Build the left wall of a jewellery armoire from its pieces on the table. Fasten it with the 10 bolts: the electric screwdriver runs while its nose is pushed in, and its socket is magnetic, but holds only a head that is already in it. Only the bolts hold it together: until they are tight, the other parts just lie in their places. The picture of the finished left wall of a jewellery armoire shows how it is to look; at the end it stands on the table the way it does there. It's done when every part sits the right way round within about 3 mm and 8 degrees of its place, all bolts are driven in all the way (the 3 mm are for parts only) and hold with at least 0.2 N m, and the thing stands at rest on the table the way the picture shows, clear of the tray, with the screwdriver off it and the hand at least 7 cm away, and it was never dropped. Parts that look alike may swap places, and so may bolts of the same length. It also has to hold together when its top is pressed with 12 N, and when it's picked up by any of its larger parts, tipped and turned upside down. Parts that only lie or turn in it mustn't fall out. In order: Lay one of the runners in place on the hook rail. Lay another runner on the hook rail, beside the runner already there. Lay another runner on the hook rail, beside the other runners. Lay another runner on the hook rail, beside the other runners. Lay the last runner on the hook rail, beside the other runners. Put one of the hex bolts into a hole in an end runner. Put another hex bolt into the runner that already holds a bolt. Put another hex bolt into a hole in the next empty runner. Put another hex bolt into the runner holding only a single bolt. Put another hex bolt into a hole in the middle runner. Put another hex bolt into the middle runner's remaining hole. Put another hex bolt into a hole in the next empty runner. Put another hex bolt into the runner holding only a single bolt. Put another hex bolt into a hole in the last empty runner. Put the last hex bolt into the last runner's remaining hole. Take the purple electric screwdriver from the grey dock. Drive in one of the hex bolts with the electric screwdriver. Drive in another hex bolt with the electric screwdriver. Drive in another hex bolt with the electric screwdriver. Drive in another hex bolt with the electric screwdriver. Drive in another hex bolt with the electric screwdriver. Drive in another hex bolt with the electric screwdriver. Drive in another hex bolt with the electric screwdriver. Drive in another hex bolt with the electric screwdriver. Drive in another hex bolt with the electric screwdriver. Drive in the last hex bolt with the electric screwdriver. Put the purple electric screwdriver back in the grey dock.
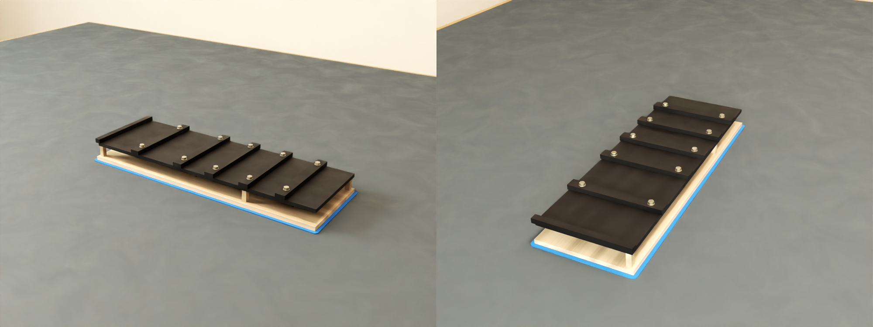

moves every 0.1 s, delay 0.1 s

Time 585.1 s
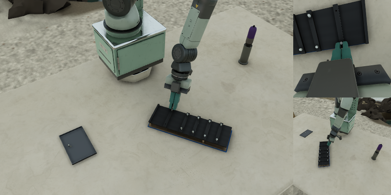C546 R524716442484591463408500539006e548585485

hold
hold
hold
hold
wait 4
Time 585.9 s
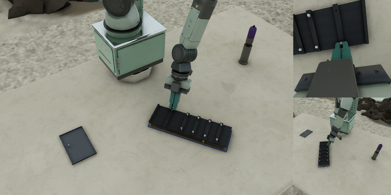C546 R524716442484592463408500539006e548585485

hold
hold
hold
hold
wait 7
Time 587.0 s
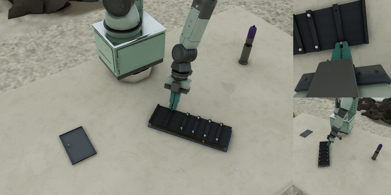C546 R524716442484592463408500539006e548585485

hold
hold
hold
hold
hold
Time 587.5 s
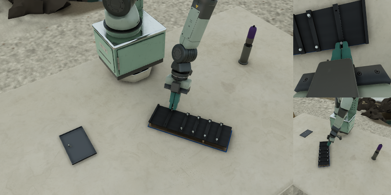C546 R524716442484592463408500539006e548585485

hold
hold
hold
hold
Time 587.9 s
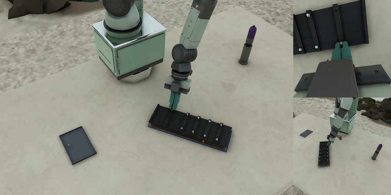C546 R524716442484592463408500539006e548585485

hold
hold
hold
hold
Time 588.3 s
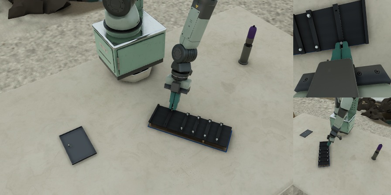C546 R524716442484592463408500539006e548585485

hold
hold
hold
hold
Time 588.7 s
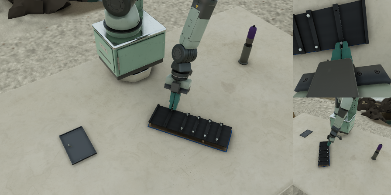C546 R524716442484592463408500539006e548585485

hold
hold
hold
hold
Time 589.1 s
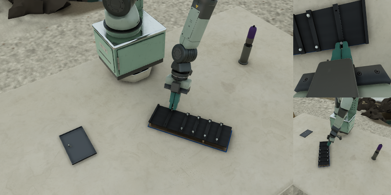C546 R524716442484592463408500539006e548585485

hold
hold
hold
hold
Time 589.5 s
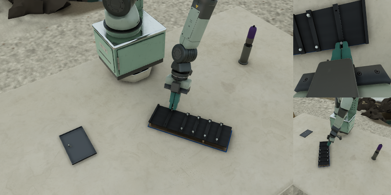C546 R524716442484592463408500539006e548585485

hold
hold
hold
hold
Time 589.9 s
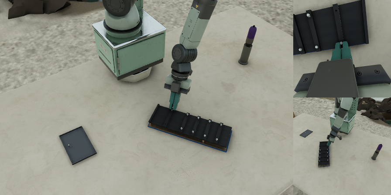C546 R524716442484592463408500539006e548585485

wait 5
R500501500
R500501500501500500515
R500501500501500500508
hold
hold
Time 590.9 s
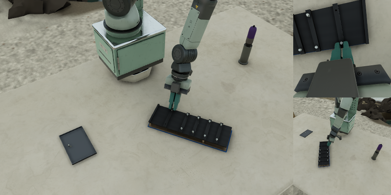C546 R524716442484592464408500539016e548585484

R500499499
R500498499
R500496499
R498490500
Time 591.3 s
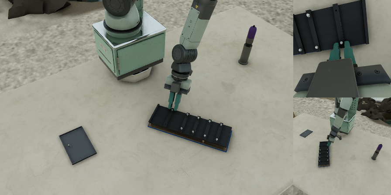C546 R524716442484592464408500539014e548584484

R495484499500500500516
R487480496502503499500
R479480493504506498500
R473482490507510497500
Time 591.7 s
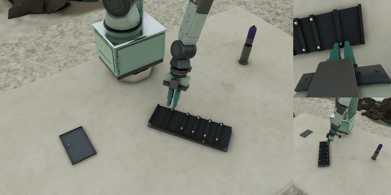C546 R521710441484592465409500541015e544578484

R472486488510512495500
R470489486511514494500
R469492485510514493500
R470494487510513492500
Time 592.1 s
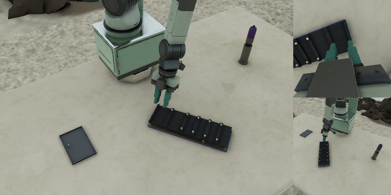C546 R509703436486597480417499555030e525568468

R469495487510514492500
R468496487509514491500
R469497486509514491500
R468497486509515490500
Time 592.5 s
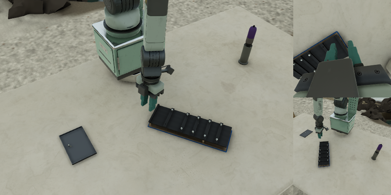C546 R495701430497600497431500572030e493563451

R467497486508515490500e435502485
R467498487507514490500
R467499488507514490500
R468500488506514489500
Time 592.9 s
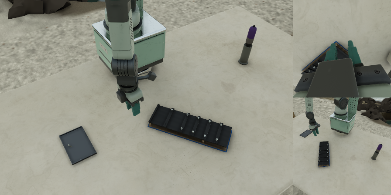C546 R483700425509599507446499584030e473564447

R468500488505514488500
R466501487505514488500
R468501486504513488500
R467502485504514488500
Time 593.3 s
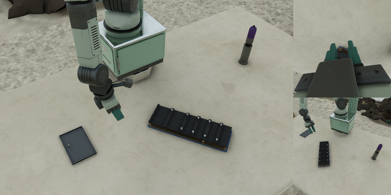C546 R468700419530595511466500594030e447571446

R467503485503514488500
R468504486502514488500
R467504486502514488500
R466505487501514487500
